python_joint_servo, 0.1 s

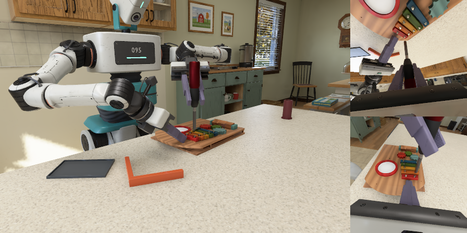R joints 59 42 -61 82 -70 66 -64, 526 -85 40, 2 77 -64, 100 -2 1, 0. L joints 87 27 -86 110 -136 59 -121, 560 -56 163, 66 -47 -59, 58 81 0, 29. Torso joints 249. Base. Camera 1026 -543 283, -73 63 -25, 66 75 -2
right.servo_j([1.026, 0.734, -1.069, 1.436, -1.215, 1.150, -1.115])
right.gripper.move(0.000)
left.servo_j([1.518, 0.465, -1.508, 1.923, -2.371, 1.028, -2.108])
left.gripper.move(0.029)
torso.move(0.249)
base.move(0.000, 0.000, 0.000)

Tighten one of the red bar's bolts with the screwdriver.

right.servo_j([1.025, 0.733, -1.073, 1.434, -1.220, 1.151, -1.113])
right.gripper.move(0.004)
left.servo_j([1.519, 0.465, -1.507, 1.923, -2.369, 1.029, -2.109])
left.gripper.move(0.000)
